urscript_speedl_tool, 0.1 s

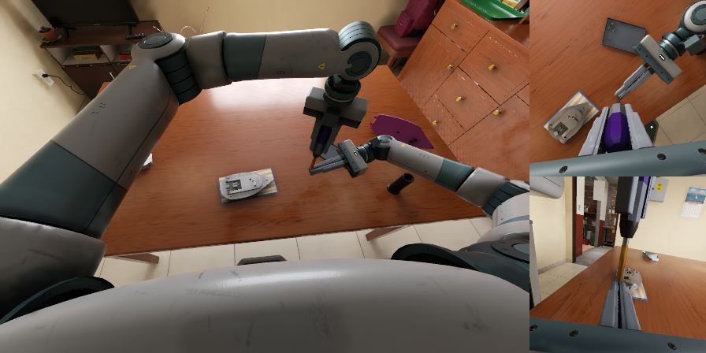R 170 573 357, -95 19 -25, -25 0 97, 2. L 160 436 356, 1 100 0, 92 0 -38, 29. Base. Camera 677, 0 86 50, 100 0 0

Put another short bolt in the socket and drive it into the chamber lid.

speedl(in_tool([0.000, 0.000, 0.000, 0.00, 0.00, 0.00]), a=5) # right
rq_move(255) # right
speedl(in_tool([-0.008, 0.002, 0.000, 0.01, -0.01, -0.85]), a=5) # left
rq_move(217) # left
set_base([0.000, 0.000, 0.00])
